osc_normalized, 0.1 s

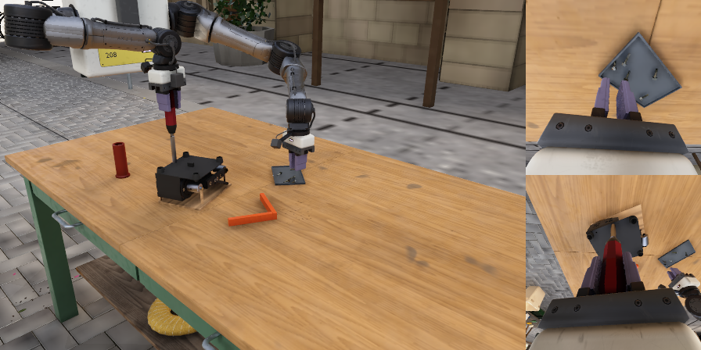R 410 -19 1032, -2 0 -100, -38 92 1, 30. L 572 318 820, 0 -1 -100, -100 -1 0, 15. Base. Camera 1633 -539 1363, -76 52 -39, 57 82 -2

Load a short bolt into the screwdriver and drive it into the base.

[-0.002, 0.002, 0.013, 0.000, 0.000, 0.000, 0.99, 0.000, 0.000, 0.000, 0.000, 0.000, 0.000, 0.68, 0.000, 0.000, 0.000]
